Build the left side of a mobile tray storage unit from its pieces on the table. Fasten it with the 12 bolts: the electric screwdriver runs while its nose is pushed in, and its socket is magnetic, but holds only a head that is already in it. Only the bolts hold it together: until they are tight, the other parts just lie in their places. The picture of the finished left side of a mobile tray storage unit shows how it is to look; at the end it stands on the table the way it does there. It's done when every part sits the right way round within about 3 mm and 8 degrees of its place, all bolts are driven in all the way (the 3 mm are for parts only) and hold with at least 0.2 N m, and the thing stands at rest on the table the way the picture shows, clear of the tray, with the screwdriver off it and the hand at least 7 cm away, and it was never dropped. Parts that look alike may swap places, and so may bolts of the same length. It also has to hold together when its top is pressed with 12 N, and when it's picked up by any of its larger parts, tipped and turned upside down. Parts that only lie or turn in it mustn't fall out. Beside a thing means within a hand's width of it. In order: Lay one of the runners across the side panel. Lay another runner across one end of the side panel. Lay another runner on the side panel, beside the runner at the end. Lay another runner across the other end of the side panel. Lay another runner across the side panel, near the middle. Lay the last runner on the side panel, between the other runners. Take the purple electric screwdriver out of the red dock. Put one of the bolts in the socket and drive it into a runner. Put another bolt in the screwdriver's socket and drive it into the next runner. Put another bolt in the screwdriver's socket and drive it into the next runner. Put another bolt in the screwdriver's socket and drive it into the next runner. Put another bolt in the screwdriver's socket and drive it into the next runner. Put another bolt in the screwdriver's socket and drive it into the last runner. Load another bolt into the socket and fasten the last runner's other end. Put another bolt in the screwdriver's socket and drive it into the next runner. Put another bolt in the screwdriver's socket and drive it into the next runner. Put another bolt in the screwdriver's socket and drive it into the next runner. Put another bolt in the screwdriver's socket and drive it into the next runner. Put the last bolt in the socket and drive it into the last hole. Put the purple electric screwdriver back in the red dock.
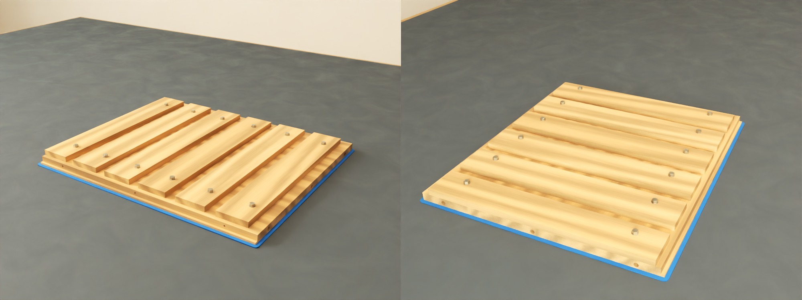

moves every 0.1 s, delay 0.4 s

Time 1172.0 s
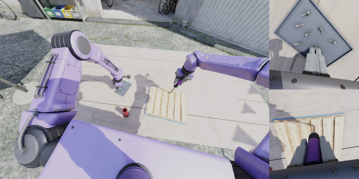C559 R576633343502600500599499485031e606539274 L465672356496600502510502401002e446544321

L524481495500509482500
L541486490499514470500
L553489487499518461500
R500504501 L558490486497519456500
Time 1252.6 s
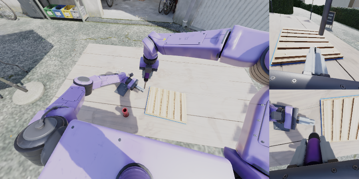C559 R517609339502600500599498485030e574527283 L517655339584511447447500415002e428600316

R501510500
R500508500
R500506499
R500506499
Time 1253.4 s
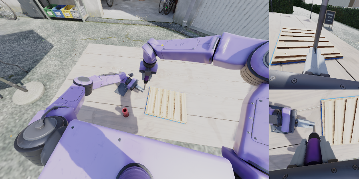C559 R517617340502600500599498485030e574531286 L517655339584511447447500415002e428600316

R500504500
R500502500
R500500500
R500499500
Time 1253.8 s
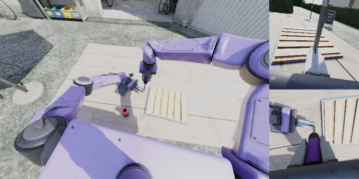C559 R517617340502600500599498485030e574531286 L517655339584511447447500415002e429600316

R500498499
R500498500
hold
R500499500
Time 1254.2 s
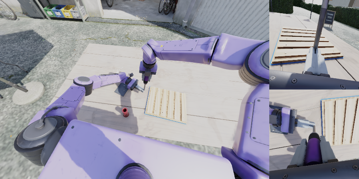C560 R517617340502600500599498485030e574531286 L517655339584511447447500415002e429600316

hold
hold
hold
hold
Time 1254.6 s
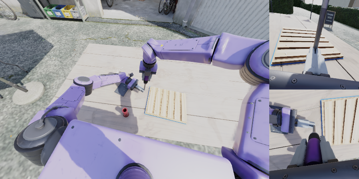C559 R517617340502600500599498485030e574531286 L517655339584511447447500415002e428600316

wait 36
L500500500500500500518
hold
hold
hold
R501495499 L496499501
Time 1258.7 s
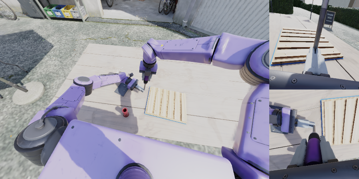C559 R517617340502600500599498485030e574531286 L517655339584511447447500415002e428600316

R502487499 L488498506501501501500
R511484498 L479500509504505506500
R527489497 L472504509511512515500
R545498496 L468508505518519522500
R558505496 L466511503524523527500
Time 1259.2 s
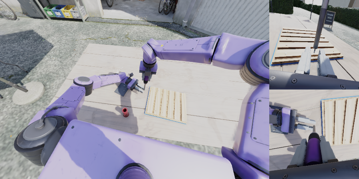C560 R517616340502600500599498485030e574530285 L517655339584511447447500415020e428600316

R564509496e538498482 L465512503528525528487
R565511495 L464512504531526527500
R564511495 L463511506534527525500e497457508
R564510495 L462511508535527523500
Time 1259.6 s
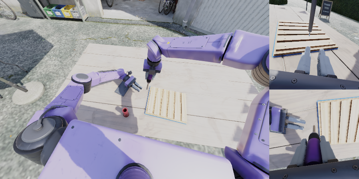C560 R527613340502600501599498485030e584528281 L508656342573531439436501423020e428591320

R564510496 L463510510537527520500
R565511496 L464509511538527517500
R565510497 L466507512539527513500e484461497
R564510496e527510479 L467505513540526510500
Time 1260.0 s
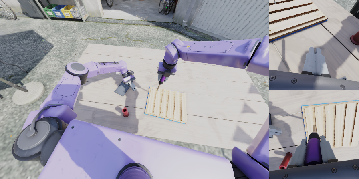C560 R548617338502600501599499485030e596529275 L496660344540570441416502446004e427577323

R563509496 L470504513538525507500e479470492
R562508496 L474501512534522504500
R559509496 L481502509528518502500
R553508498 L487500507520513501500
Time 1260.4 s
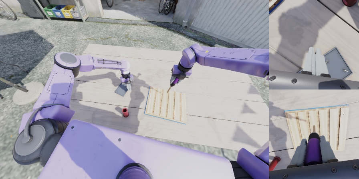C559 R569621337501600500599499485030e606532267 L484663348510595470403502475004e422563323

R542506498 L493500504512509500500
R530504499 L496500502506504500500
R518502499 L498500500
hold
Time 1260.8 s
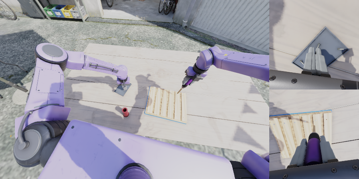C559 R590624336501600500599499485030e613535262 L476663352502600507400502500004e416555320

hold
hold
hold
hold
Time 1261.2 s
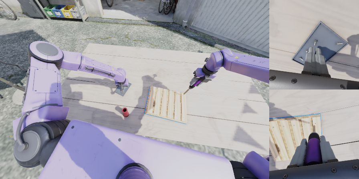C559 R600625336502600500599499485030e615537260 L474663352503599515400502505004e415555319

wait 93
L500501500
R500501500 L500504500
R501504500 L500508500
R501508501 L500513500e503510503
R501510502 L500517500
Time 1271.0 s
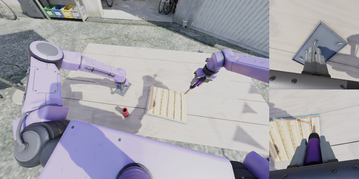C559 R600625336502600500599498485030e615537260 L474663352503599515400502505004e415555320

R501510502 L500516500
R501509501 L500512500
R500507500 L500507499
R500505500 L500504497
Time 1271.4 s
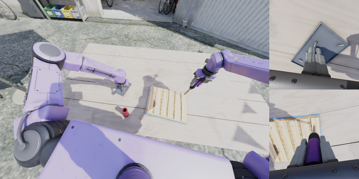C559 R601628336502600500599498485030e615538261 L474667352502599515400502505004e416558320

R500504500 L500502495
R500505500 L500501495
R500505500 L500501496498500500500
R500505500 L500501498496500501500
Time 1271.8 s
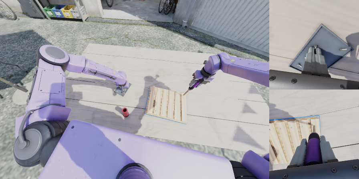C559 R601631336502600500599498485030e616539262 L474671352503599515400502505004e418560321

L500501499495500501500
L500501500494500501500
L500502500494500500500
L500502500495500500500
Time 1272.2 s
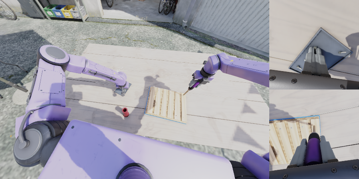C559 R601632336502600500599498485030e616540262 L474671351502599513400502505004e418560321

L500502500496500500500
hold
hold
L499501500
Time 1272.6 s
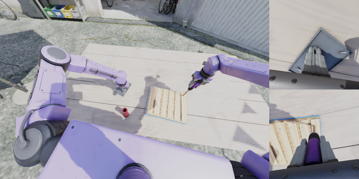C559 R601632336501600500599499485030e616540262 L474671351502600506400502505004e418561321

hold
hold
hold
hold
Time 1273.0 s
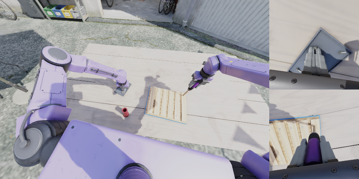C559 R601632336502600500599499485030e616540262 L474672351502600504400501505004e418561322

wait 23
L499501500500500500495
R500500500
R500501500
R500503500
R500504500 L500501500
R500506500
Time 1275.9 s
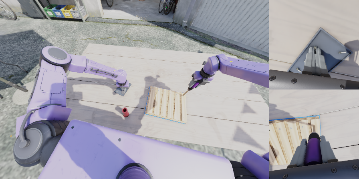C559 R601632336502600500599499485030e616540262 L474672351502600504400502505002e418561322

R500507500 L501497500
L501488500499499500500
L506482499494496500500e498495499
L514482494484489500500
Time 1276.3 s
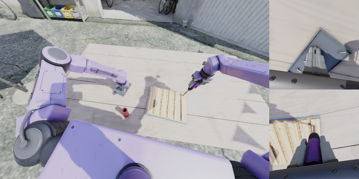C559 R601633337502600500599498485030e616540263 L474672351502600504400502505002e418561322

R501505500 L523487490473482499500
L531491487466477497500
L536492486463475494500e523530507
Re499500501 L539491486462474491500
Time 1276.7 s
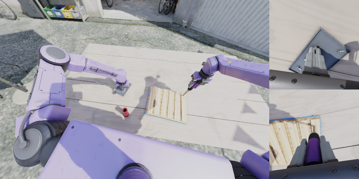C559 R601634337502600500599498485030e616541263 L475668351502600501400502503002e418560322

L539490486463474488500
L540488488464473485500
L541489489466473482500
R501505500 L541488491467473479500
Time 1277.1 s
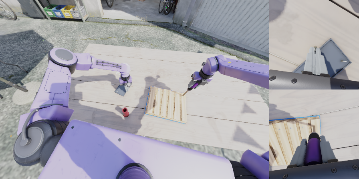C559 R601634337502600500599499485030e616541263 L485664346509594466403501477002e426568324

L541488493468473477500e500544490
L540487494470473475500
L537488496473475475500
R501505500 L533489498478477476500
